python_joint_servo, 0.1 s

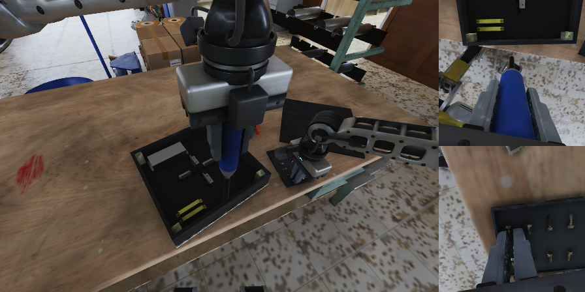R joints 67 52 -91 100 -108 74 -59, 422 -242 779, 0 0 -100, 94 35 0, 6. L joints 104 12 -79 110 -72 98 -59, 299 -18 1063, 0 0 -100, 34 -94 0, 32. Torso joints 397. Base. Head -1 48. Camera 119 -1 1268, 67 -1 -75, -1 -100 0
right.servo_j([1.171, 0.903, -1.589, 1.747, -1.879, 1.294, -1.037])
right.gripper.move(0.006)
left.servo_j([1.815, 0.204, -1.376, 1.920, -1.256, 1.712, -1.032])
left.gripper.move(0.032)
torso.move(0.397)
base.move(0.000, 0.000, 0.000)
head.move(-0.014, 0.842)

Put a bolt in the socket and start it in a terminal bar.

right.servo_j([1.170, 0.903, -1.589, 1.746, -1.880, 1.293, -1.036])
right.gripper.move(0.008)
left.servo_j([1.816, 0.204, -1.374, 1.919, -1.254, 1.713, -1.032])
left.gripper.move(0.000)
